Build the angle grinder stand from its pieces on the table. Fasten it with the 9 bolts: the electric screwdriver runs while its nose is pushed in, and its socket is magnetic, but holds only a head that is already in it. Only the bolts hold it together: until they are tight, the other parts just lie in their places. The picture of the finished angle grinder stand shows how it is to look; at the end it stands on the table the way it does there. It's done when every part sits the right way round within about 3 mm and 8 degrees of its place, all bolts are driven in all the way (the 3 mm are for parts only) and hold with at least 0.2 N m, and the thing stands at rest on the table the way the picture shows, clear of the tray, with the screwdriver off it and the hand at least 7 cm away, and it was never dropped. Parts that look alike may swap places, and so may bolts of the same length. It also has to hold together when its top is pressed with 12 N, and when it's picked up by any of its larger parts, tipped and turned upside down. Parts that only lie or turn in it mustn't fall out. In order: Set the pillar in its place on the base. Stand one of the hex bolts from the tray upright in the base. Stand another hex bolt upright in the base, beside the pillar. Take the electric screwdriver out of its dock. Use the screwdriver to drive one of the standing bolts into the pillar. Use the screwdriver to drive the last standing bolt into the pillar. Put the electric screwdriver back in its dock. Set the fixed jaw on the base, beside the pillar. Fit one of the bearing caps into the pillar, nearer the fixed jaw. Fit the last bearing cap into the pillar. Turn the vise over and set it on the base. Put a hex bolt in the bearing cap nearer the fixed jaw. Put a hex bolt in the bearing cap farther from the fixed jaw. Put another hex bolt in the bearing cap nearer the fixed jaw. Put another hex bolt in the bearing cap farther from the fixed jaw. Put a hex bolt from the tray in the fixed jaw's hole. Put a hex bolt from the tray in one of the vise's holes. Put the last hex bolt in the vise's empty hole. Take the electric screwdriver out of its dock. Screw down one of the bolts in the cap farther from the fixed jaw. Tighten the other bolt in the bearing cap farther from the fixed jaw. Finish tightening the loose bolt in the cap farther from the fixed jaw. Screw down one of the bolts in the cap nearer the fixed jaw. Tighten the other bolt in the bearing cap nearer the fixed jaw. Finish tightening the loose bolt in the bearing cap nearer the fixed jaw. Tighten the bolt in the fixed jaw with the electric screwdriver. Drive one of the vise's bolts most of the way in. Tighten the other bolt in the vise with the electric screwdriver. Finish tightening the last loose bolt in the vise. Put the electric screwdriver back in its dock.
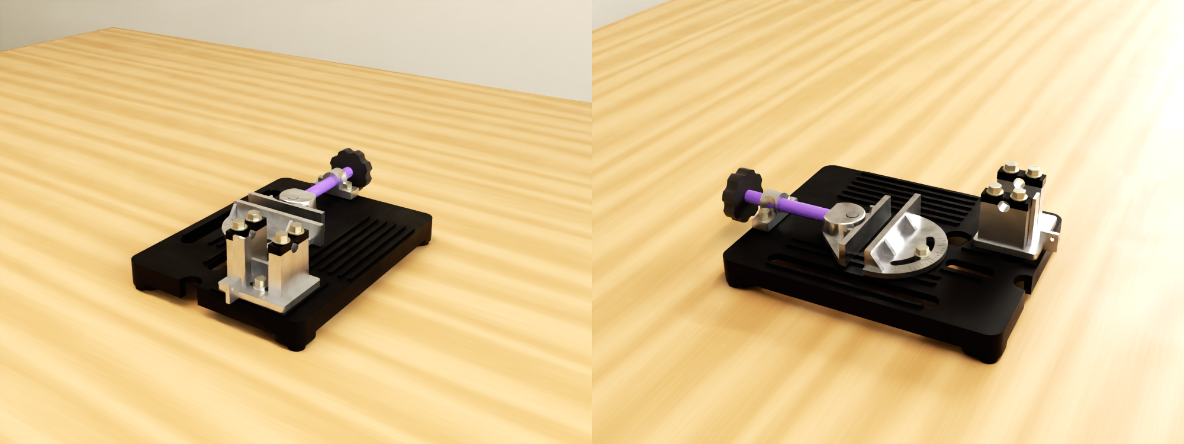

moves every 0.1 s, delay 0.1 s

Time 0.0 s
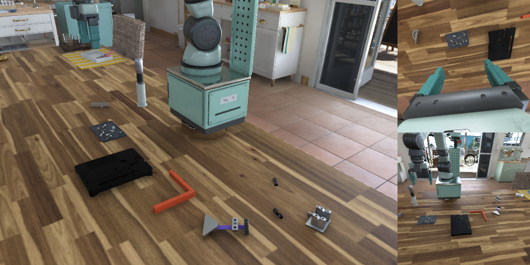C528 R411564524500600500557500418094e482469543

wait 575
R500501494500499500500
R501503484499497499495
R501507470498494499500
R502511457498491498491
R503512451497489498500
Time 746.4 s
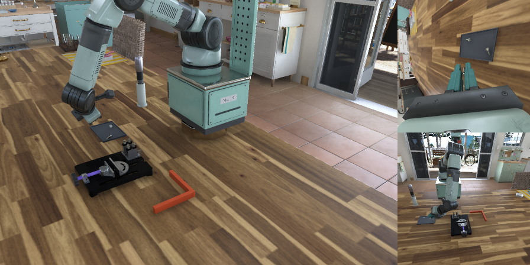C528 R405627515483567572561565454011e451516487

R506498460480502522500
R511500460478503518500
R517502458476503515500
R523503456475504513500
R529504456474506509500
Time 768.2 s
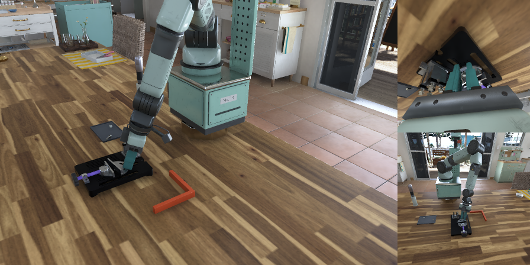C528 R445645465466594498507501400016e495513470

hold
hold
hold
hold
hold
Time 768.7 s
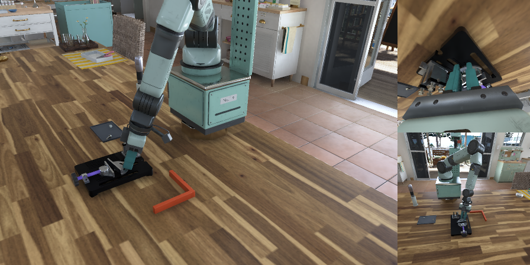C528 R445645465466594498507501400016e495513470

hold
hold
hold
hold
hold
hold
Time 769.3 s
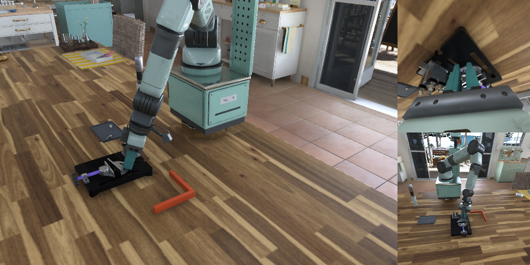C528 R445645465466594498507501400016e495513470

hold
hold
hold
hold
hold
hold
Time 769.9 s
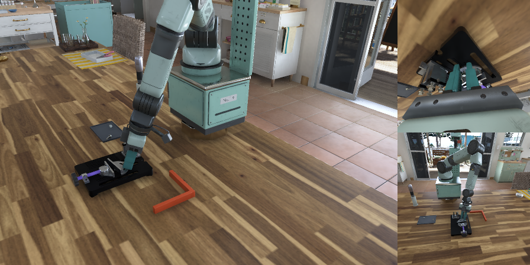C528 R445645465466594498507501400016e495513469

hold
hold
hold
hold
hold
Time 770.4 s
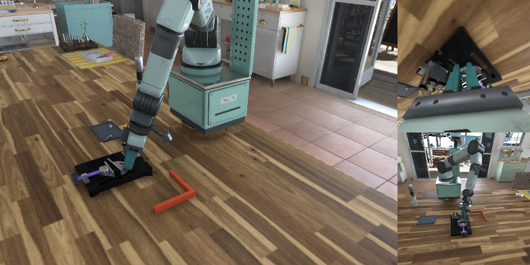C528 R445645465466594498507501400016e495513469

hold
hold
hold
hold
hold
hold
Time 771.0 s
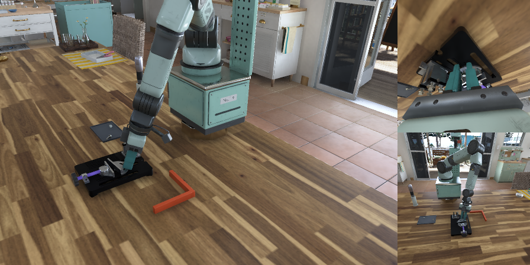C528 R445645465466594498507501400016e495513469

hold
hold
hold
hold
hold
hold
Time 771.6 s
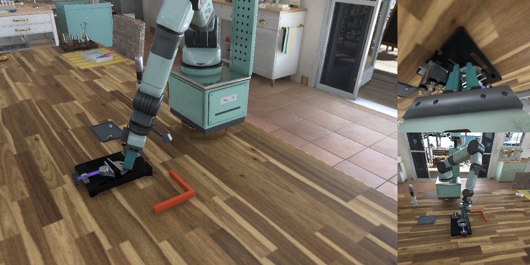C528 R445645465466594498507501400016e495513469

hold
hold
hold
hold
hold
hold
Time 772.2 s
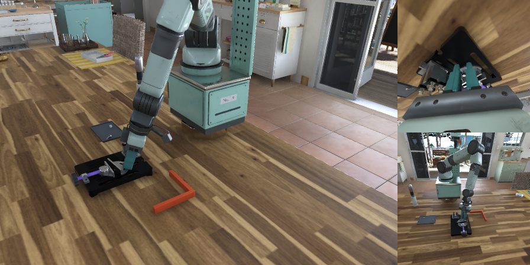C528 R445645465466594498507501400016e495513469

hold
hold
hold
hold
hold
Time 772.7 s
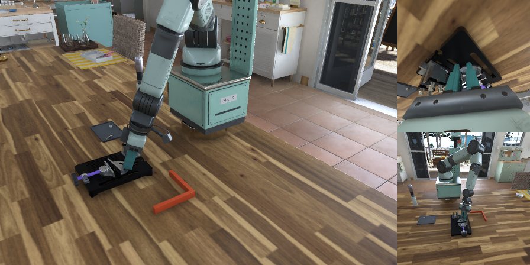C528 R445645465466594498507501400016e495513469

hold
hold
hold
hold
hold
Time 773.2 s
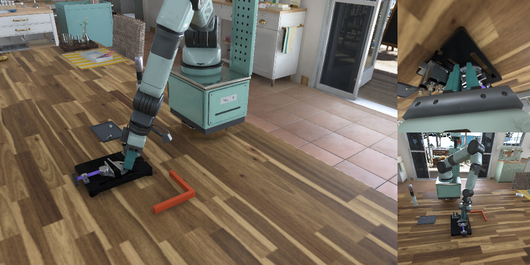C528 R445645465466594498507501400016e495513469

hold
hold
hold
R500498500
R499490501
R498482501
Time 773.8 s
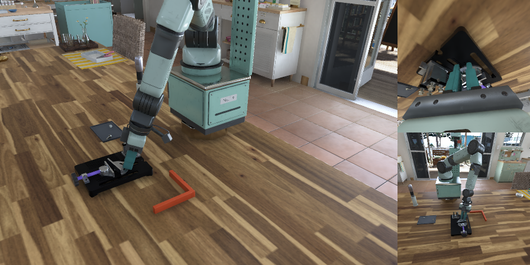C528 R445644465466594498507501400016e495512470

R495476500498503500500
R491476500494507499500
R483480502489513499500
R477488504485518498500
R472494506483521498500
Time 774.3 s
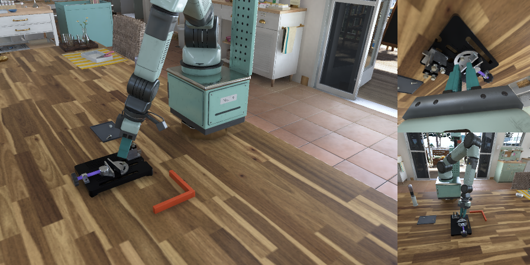C528 R441634465466594494497493400016e491503477

R470497507482522497500
R468499508482522496500
R466500508482522495500
R466501508482521495500
R465500509481521494500e448503536
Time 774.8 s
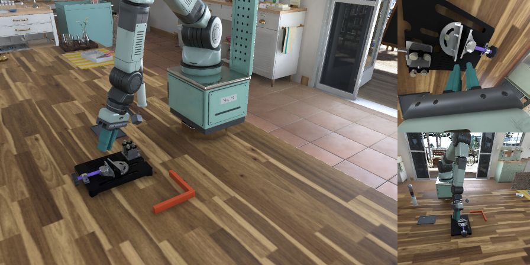C528 R425632469466591478459464416016e467500488

R466501511482520493500
R466502514482520492500
R467502519482520491500
R471501523482519491500
R474501529482520490500
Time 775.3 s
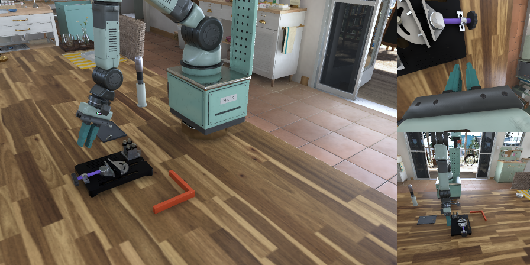C528 R408633476465586462428449452016e442503511

R480501533482519489500e466513569
R485502538481519488500
R491503540481518488500
R497504544482517487500e486522583
R505505546482517486500
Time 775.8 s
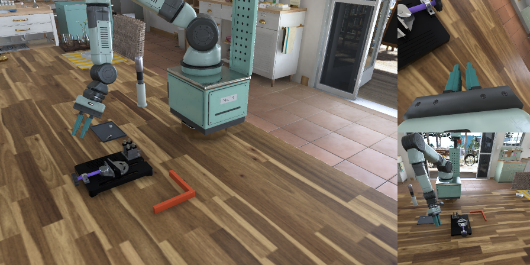C528 R398633494465577447410457497016e426510548

R512506547482516486500
R520507548482516485500
R527507545483515485500e524531586
R532507541484514485500
R532507536485512486500
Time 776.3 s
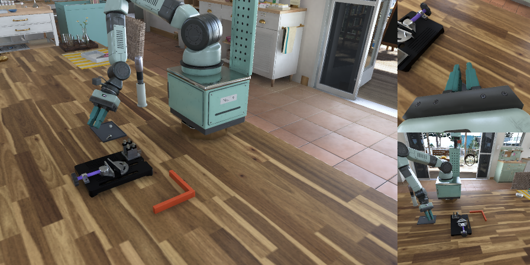C528 R408637520465565433408489537016e434528601

R529506531487510488500e542531562
R522504522491507491500
R515503515494504494500
R508501507497502497500
hold
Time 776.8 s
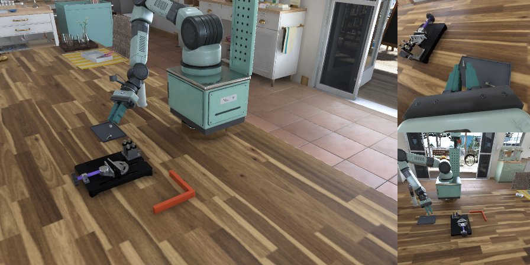C528 R420639531465558426414511549016e449538620

hold
hold
hold
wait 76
R499502498
R497506494
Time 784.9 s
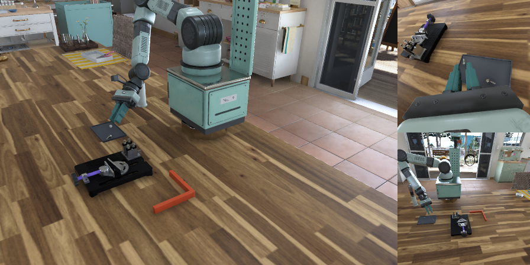C528 R420639532465558426414512550016e450538621

R495510489
R494512487
R494511487
R495510488500499500500
R495509490
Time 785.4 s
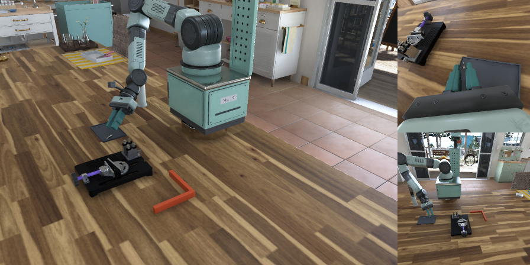C528 R418644526466558426414512550016e444543617

R495508491
R496506492
R498504494
R499502496
R500502498
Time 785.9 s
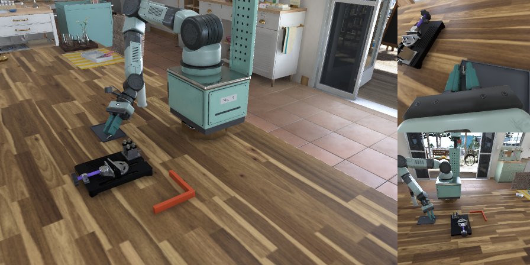C528 R416647522466558426414512549016e439547613

hold
R500501499
R500501499
hold
hold
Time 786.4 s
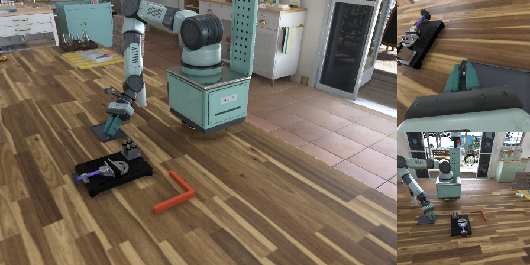C528 R416648522466558426414512549016e438547612

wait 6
R499499499
R499499499500500500484
hold
hold
hold
hold
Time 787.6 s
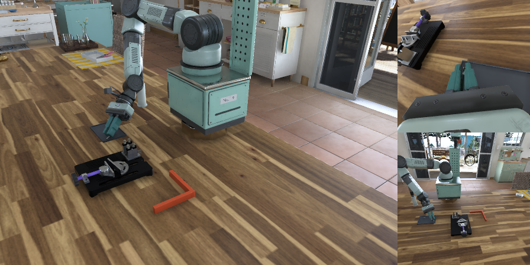C528 R415648521466558426414512549011e438547612

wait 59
R500496500
R500488500
R500479499502499500500e499473493
R501471497505496499500
R502472495510491497500
